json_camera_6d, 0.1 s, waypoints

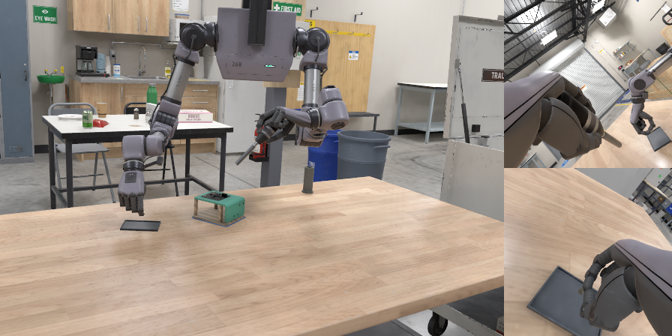R -346 147 1566, 4 97 26, 8 25 -96, 0, tips 15 40 108, 21 52 109, 5 44 67, -12 42 59, -27 39 54. L 40 -99 1521, -72 69 -2, 67 71 19, 25, tips 15 -28 124, 22 -68 125, 5 -68 125, -12 -43 56, -28 -40 51. Base. Camera 560, 6 -97 -23
{"right": {"position": [-0.346, 0.147, 1.566], "rotation": [0.996, -0.056, 0.068, 0.080, 0.254, -0.964], "gripper": 0.000, "thumb": [0.015, 0.040, 0.108], "index": [0.021, 0.052, 0.109], "middle": [0.005, 0.044, 0.067], "ring": [-0.012, 0.042, 0.059], "little": [-0.027, 0.039, 0.054]}, "left": {"position": [0.040, -0.099, 1.521], "rotation": [-0.149, -0.123, 0.981, 0.675, 0.713, 0.191], "gripper": 0.025, "thumb": [0.015, -0.028, 0.124], "index": [0.022, -0.068, 0.125], "middle": [0.005, -0.068, 0.125], "ring": [-0.012, -0.043, 0.056], "little": [-0.028, -0.040, 0.051]}, "base": [0.000, 0.000, 0.000]}

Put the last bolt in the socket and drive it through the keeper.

{"right": {"position": [-0.333, 0.145, 1.562], "rotation": [0.996, -0.056, 0.068, 0.081, 0.254, -0.964], "gripper": 0.000, "thumb": [0.016, 0.044, 0.107], "index": [0.021, 0.048, 0.107], "middle": [0.005, 0.044, 0.067], "ring": [-0.012, 0.042, 0.059], "little": [-0.028, 0.039, 0.054]}, "left": {"position": [0.034, -0.087, 1.521], "rotation": [-0.148, -0.122, 0.981, 0.675, 0.713, 0.191], "gripper": 0.010, "thumb": [0.020, -0.058, 0.112], "index": [0.021, -0.053, 0.120], "middle": [0.004, -0.053, 0.119], "ring": [-0.012, -0.042, 0.056], "little": [-0.027, -0.039, 0.051]}, "base": [0.000, 0.000, 0.000]}
